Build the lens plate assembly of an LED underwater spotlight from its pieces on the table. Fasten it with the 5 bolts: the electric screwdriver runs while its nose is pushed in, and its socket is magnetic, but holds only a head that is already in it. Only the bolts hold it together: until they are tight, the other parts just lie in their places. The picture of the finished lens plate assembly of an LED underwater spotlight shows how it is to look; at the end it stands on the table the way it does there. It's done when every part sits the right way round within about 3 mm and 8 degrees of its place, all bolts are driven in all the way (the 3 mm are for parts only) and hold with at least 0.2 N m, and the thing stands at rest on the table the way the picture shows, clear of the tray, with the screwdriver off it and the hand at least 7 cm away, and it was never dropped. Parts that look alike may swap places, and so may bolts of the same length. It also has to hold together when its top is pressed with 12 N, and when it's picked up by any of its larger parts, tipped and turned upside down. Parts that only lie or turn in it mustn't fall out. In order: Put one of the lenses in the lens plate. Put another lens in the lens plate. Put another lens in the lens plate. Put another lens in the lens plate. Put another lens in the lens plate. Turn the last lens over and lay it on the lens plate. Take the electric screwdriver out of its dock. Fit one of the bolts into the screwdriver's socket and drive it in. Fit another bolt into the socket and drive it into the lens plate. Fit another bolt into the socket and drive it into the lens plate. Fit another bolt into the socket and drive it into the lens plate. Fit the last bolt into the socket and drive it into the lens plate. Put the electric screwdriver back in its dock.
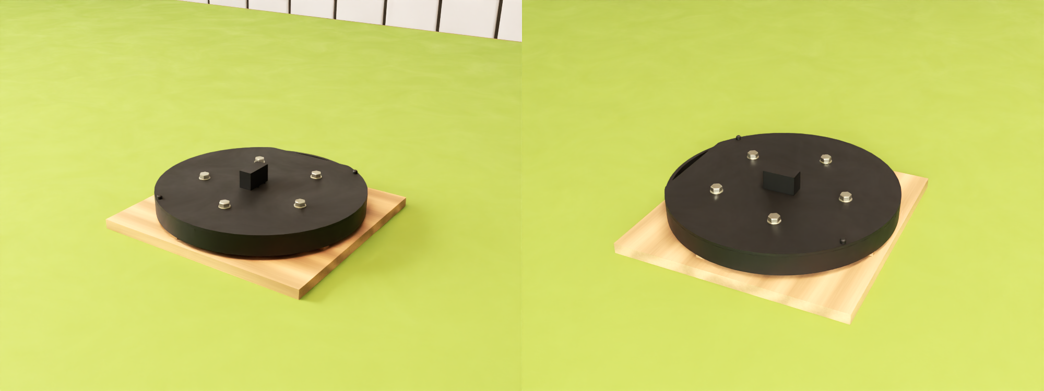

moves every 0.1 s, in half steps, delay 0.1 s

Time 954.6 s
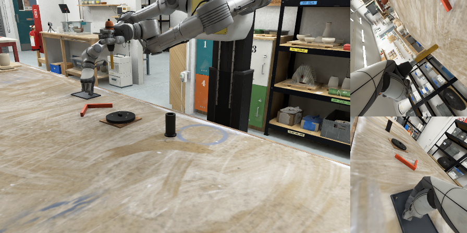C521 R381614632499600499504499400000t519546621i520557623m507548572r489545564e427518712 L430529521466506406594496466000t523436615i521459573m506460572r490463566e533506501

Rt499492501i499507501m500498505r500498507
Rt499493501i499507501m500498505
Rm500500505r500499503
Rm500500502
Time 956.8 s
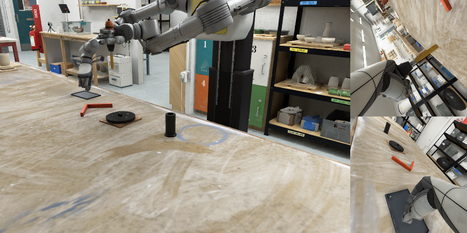C521 R377608633499600499504499400000t519544621i520559621m507547578r489544570e427514712 L430529521466506406594496466000t523436615i522459573m506460572r490463566e533506501

Rt499495502i499504503m499500502r500500502
Rm499500502
Rm500500502 Lm501490492
Rm500500502
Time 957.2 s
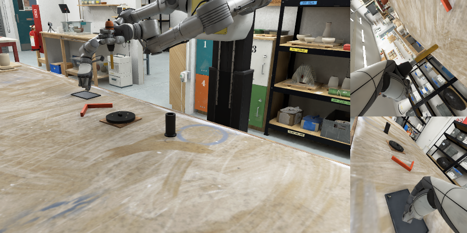C521 R377608634499600499504499400000t518539622i519562624m507547579r489544572e427514712 L430529521466506406594496466000t523436615i522459573m506460572r490463566e533506501

hold
hold
hold
hold
hold
hold
Lm500491491
hold
hold
Lm499490492
hold
Lr500492493
hold
hold
hold
hold
Lm500490492r499492493
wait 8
Lm501490492
hold
hold
hold
hold
Lm500490492
hold
hold
Li500492487
hold
Lm499490492
hold
hold
hold
hold
hold
hold
Lm500490492
hold
hold
Li501492488
hold
hold
hold
Lm501490492
hold
hold
hold
hold
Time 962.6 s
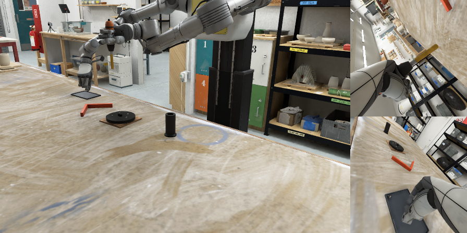C521 R377608634499600499504499400000t518539622i519563624m507546580r489544572e427514712 L430529521466506406594496466000t523436615i521459573m506460572r490463566e533506501

Lm500490492
hold
hold
hold
Lm499490492
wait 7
Lm500490492
hold
Li500492488
hold
hold
hold
hold
Lm501490492
hold
hold
hold
hold
hold
Lm500490492
hold
hold
hold
Rt500501500i500499500 Li501492488
R506498500500502500500t501505500i501495500 Lm499490492
R513498499
R522500498500504500500t501505500i501494500
R529500497500506500500t500502499i500498499m500501500r500500499
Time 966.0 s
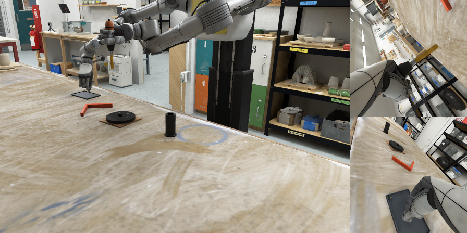C521 R379608633499600499502499400000t518544623i520558624m507546580r489544572e427513713 L430529521466506406594496466000t523436615i522459573m506460572r490463566e533506501

R536502498500508500500t500504499i500496498m500500497r500500497
R542502498500508500500i500496498
R544504499500508500500m500500496r500500497
R540504497500508500500m500500497r500500497 Lr499492494
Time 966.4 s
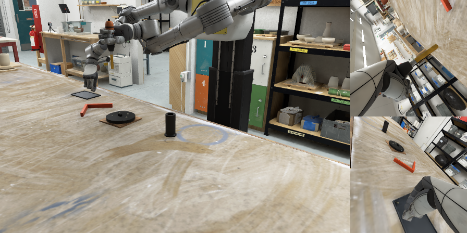C521 R387609633499600500496500400000t519544623i519557624m507547577r489544569e428510716 L430529521466506406594496466000t523436615i522459573m506460572r490463566e533506501

R535506499500508500500m500500497
R531504498499506502500m500500498r500501498e502498505 Lm500490491
R521506496497504501500
R512510496 Lr499492493
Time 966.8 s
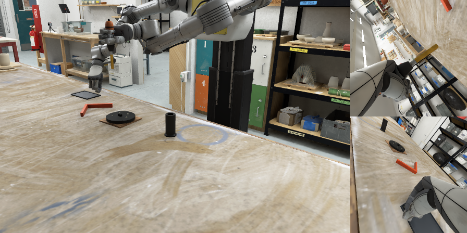C521 R392611632499600499492499400000t519544623i519557624m507547574r489545566e429509718 L430529521466506406594496466000t523436615i522459573m506460572r490463566e533506501

R506510500500502500500m500500499
R504508500
Lm501490492
hold
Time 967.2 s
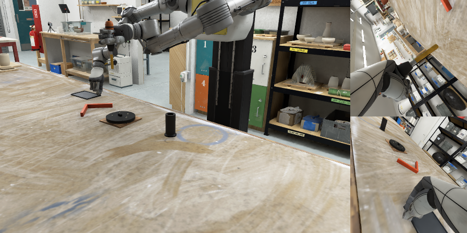C521 R393613632499600499491499400000t519544623i519557624m507547574r489545566e430511718 L430529521466506406594496466000t523436615i522459573m506460572r489463566e533506501

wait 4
R502498501
Lm500490492r500492493
hold
hold
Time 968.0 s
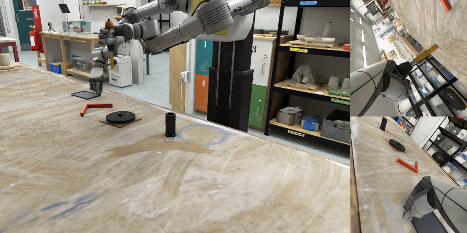C521 R393613632499600499491499400000t519544623i519557624m507547574r489545566e430511718 L430529521466506406594496466000t523436615i522459573m506460572r490463566e533506501

hold
Lm499490492
hold
Lr499492493
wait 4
R503500499
hold
hold
R504498502 Lm500490491
hold
hold
hold
Lm501490492
hold
hold
Li500492488
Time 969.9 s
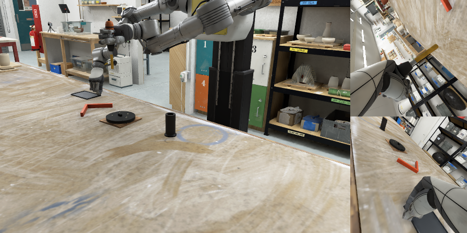C521 R393613632499600499491499400000t519544623i520557624m507547573r489545566e430511718 L430529521466506406594496466000t523436615i521459573m505460572r490463566e533506501

hold
Lm500490492
hold
hold
hold
hold
hold
R504500502 Lm499490492
hold
hold
R503500499
hold
hold
hold
hold
Lm500490492
Li501492488
hold
Lm501490492
hold
hold
hold
hold
hold
hold
hold
Lm499490491
hold
hold
hold
hold
Lm500490492
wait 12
Lm501490492
hold
hold
hold
hold
Lm500490492
hold
hold
hold
hold
Lm499490492
hold
hold
hold
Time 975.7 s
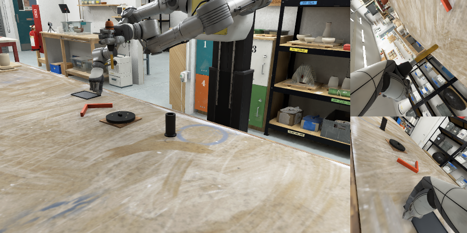C521 R393613632499600499491499400000t519544623i520556624m507547573r489545566e430511718 L430529521466506406594496466000t523436615i521459573m506460572r490463566e533506501

hold
hold
hold
hold
Lm500490492
hold
hold
hold
hold
hold
Li500492488
Lm501490492
hold
hold
hold
hold
hold
Lm500490492
Lr499492492
hold
hold
hold
Lm499490492r499492493
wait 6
Li501492488
Lm500490491
Lr500492493
hold
hold
Lm501490492
hold
hold
hold
Lm500490492
Lr499492493
hold
hold
hold
R504498502 Lm499490492
R504496502
hold
hold
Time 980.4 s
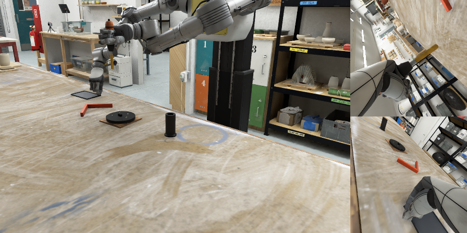C521 R393613632499600499491499400000t519544623i519557624m507547573r489545566e430511718 L430529521466506406594496466000t523436615i522459573m506460572r490463566e533506501

hold
hold
Lm500490492
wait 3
R500498500
hold
R497498501
R496498500
R494498500
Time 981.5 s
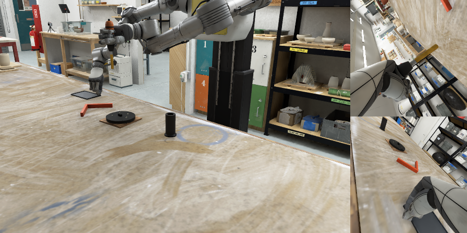C521 R392613632499600499491499400000t519544623i519557624m507547573r489545566e429511718 L430529521466506406594496466000t523436615i522459573m506460572r490463566e533506501

R494498500 Lr499492494
R492498499
R490496498 Lm501490492
R489496500
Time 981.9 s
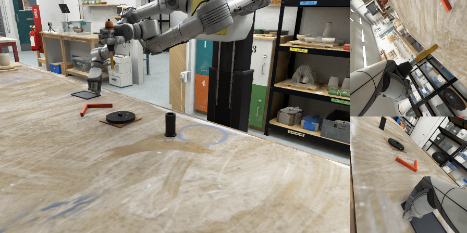C521 R389613632499600499491499400000t519544623i519557624m507547573r489545566e429511716 L430529521466506406594496466000t523436615i522459573m506460572r490463566e533506501

R491498501
R491498501 Lr499492493
R491498501
R492498499t500503499 Lm500490492
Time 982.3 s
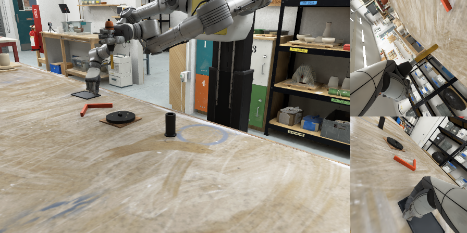C521 R387613632499600499491499400000t519545622i520556624m507547573r489545566e428512716 L430529521466506406594496466000t523436615i522459573m506460572r490463566e533506501

R494496500
R496496500
R499494502
R502490501
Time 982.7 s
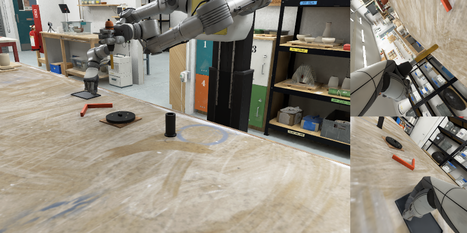C521 R385613632499600499491499400000t519546622i520556624m507547573r489545566e428512715 L430529521466506406594496466000t523436615i522459573m506460572r490463566e533506501

R504484502
R501480503 Lm499490492
R497478503
R488482504
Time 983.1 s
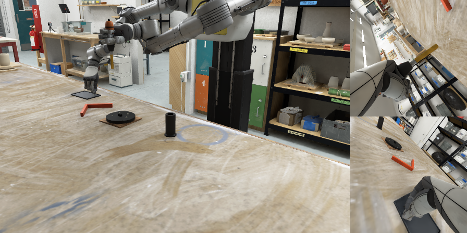C521 R385610633499600499491499400000t519546622i520556624m507547573r489545566e428509716 L430529521466506406594496466000t523436615i522459573m506460572r490463566e533506501

R482486506 Lr500492493
R484490506
R489492506
R491494507
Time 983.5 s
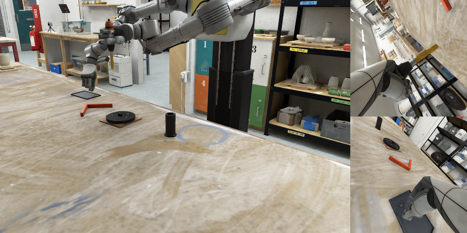C521 R381608634499600499491499400000t519546622i520556624m507547573r489545566e427509715 L430529521466506406594496466000t523436615i522459573m505460572r490463566e533506501

R493494506 L504496500
Lm500490492
hold
Lr499492493
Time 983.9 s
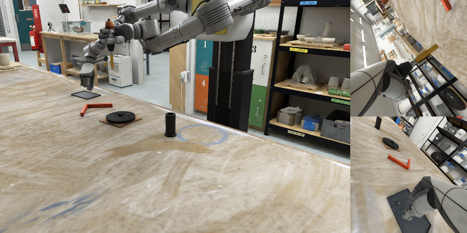C521 R380608635499600499491499400000t519546622i520556624m507547573r489545566e427509715 L430529521466506406594496466000t523436615i521459573m506460572r490463566e534506501

Li500491488
hold
hold
Lm501491491
hold
hold
hold
Lm500490492
hold
hold
hold
hold
Li501492488
hold
hold
hold
hold
hold
Lm499490492
hold
hold
hold
hold
Lm500490492
hold
hold
hold
hold
hold
hold
Lr499492492
Lm501490492
hold
hold
hold
hold
hold
Lm500490492r500492493
hold
hold
hold
Lm499490492r499492493
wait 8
Lm500490492
hold
hold
hold
hold
hold
hold
hold
Lm501490492
Lr499492494
hold
Rt500500499i500500499m500500502r500499502
Rt499496500i499504500m500500505r500499504
Rt499493500i499506500m500500506r500499505
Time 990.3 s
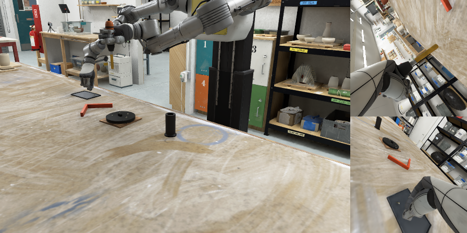C521 R380608635499600499491499400000t519545622i520556623m507547574r489544567e427509715 L430529521466506406594496466000t523436615i522459573m506460572r490463566e534506501

Lm500490491r499492493
hold
Rt500499500r500500501
hold
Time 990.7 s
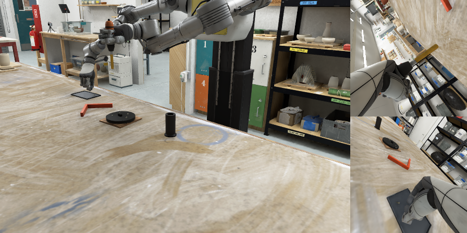C521 R380608635499600499491499400000t518539622i519562623m507547580r489544571e427509715 L430529521466506406594496466000t523436615i522459573m506460572r490463566e534506501

Lm499490492
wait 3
R503498499500498500500
R507500499
R510502498500496500500
R515504495500492500500
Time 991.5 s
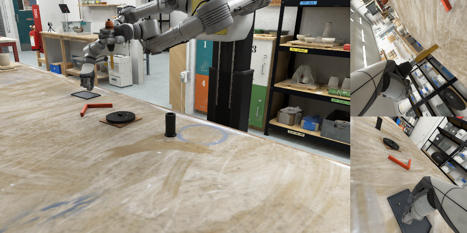C521 R380608634499600499493499400000t518539622i519562623m507547580r489544571e427510715 L430529521466506406594496466000t523436615i522459573m506460572r490463566e534506501

R520506493500490500500 Lm500490492
R522508494500488500500
R522510494500490500500 Lr500492493
R519512495500492500500
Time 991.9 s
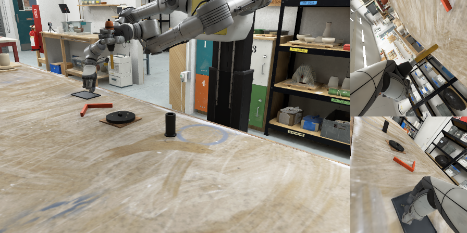C521 R384610633499600499500499400000t518539622i519562623m507547580r489544571e427512715 L430529521466506406594496466000t523436615i522459573m506460572r490463566e534506501

R516514498500494500500
R509514499500496500500
R504514500 Lm501490492
R503510499
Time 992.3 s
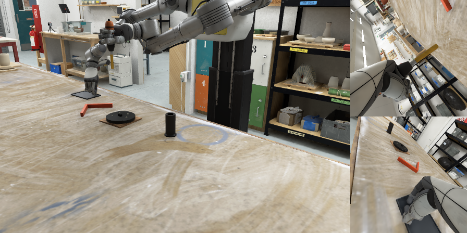C521 R386614632500600499503499400000t518539622i519562623m507547580r489544571e428515714 L430529521466506406594496466000t523436615i522459573m506460572r490463566e534506501

R502504501
R504502502i500501501 Lr499492493
hold
Ri500502501
Lm500490492
Ri499502502
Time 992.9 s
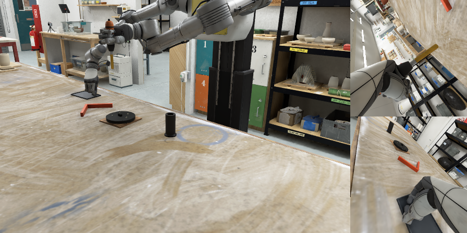C521 R386614632500600499503499400000t518539622i519561623m507547580r489544571e428516714 L430529521466506406594496466000t523436615i522459573m506460572r490463566e533506501

hold
Rt501503500i500498501 Lm499490491
Rt500504500i500497501
Rt500504500i500496501
Rt500504501i500496501
Rt500500501i500501500
R503498503t500504499i500498499r500500499
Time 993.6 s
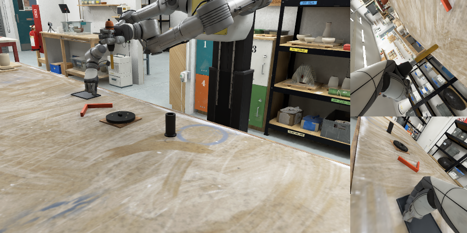C521 R386614632500600499503499400000t518543623i519557623m507547580r489544571e428516714 L430529521466506406594496466000t523436615i522459573m506460572r490463566e533506501

Rt501507497i501494497m500500497r500500497 Li500491488m500490492
Ri501493497
Rt500506498m500500496r500500497
R504502502m500500497r500500497
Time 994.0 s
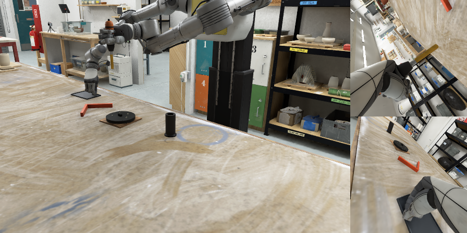C521 R386614632500600499503499400000t519545622i520557623m507547577r489544569e428516714 L430529521466506406594496466000t523436615i521459573m506460572r490463566e533506501

Rm500500497r500500497
Rm500500497r500500497
Rm500500497r500501497
Rm500500497r500501497
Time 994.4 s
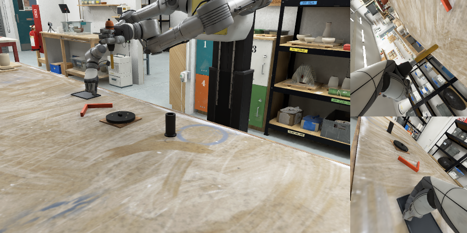C521 R386614633500600499503499400000t519545622i520557623m507547573r489544565e428516714 L430529521466506406594496466000t523436615i521459573m506460572r490463566e533506501

Rm500500497r500501497
Rm500500497
Rm500501497r500501498
hold
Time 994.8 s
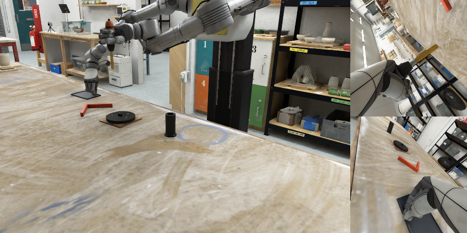C521 R386614633500600499503499400000t519545622i520557623m507547569r489545562e428516714 L430529521466506406594496466000t523436615i521459573m506460572r490463566e533506501

Rr500502499
Li501492488m501490492
hold
hold
hold
hold
hold
Lm500490492
hold
hold
hold
Lm499490492
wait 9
Lm500490492
R504494502 L502498496
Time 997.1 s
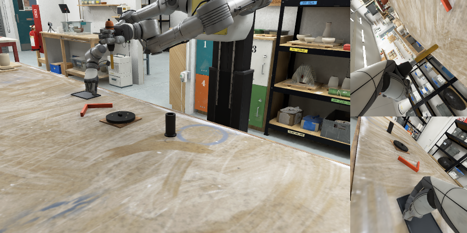C521 R386614633500600499503499400000t519545622i520557623m507548568r489547560e428516714 L430529521466506406594496466000t523436615i522459573m506460572r490463566e533506501

R504484502 L498498488
R501466498499500502500e493474501 L497496477
R500452496498500504500 L494494467
R484450480495500511500 L495494465e508488492
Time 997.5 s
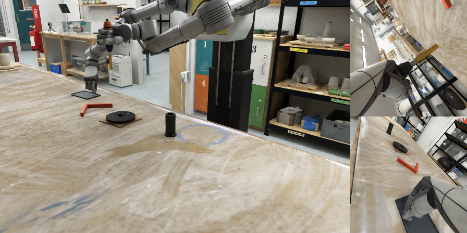C521 R385609632498600499503499400000t519545622i520557623m507548568r489547560e427510715 L429529517467506406594496466000t523436615i522459573m506460572r490463566e535505500

R463458463492500520500 L494496467m501490491
R447462450486500529500 L495498472
R439464444484500532500 L496498474
R440458440483500534500t500506497 L497496481
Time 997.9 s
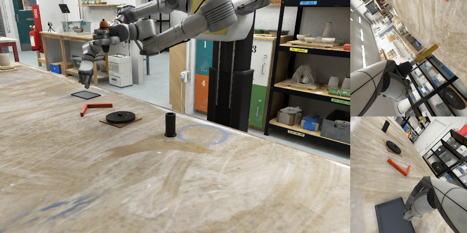C521 R374601623481598491504492400000t519545622i520557623m507548568r489547560e426510713 L427529510467506406594496466000t523436615i522459573m506460572r490463566e537504499

R446454438481500535500t500506497 L499496487
R453450437479498535500t500506497 L501496492m500490492
R455450438478496532500t500506497
R462448436478496532500t500506497
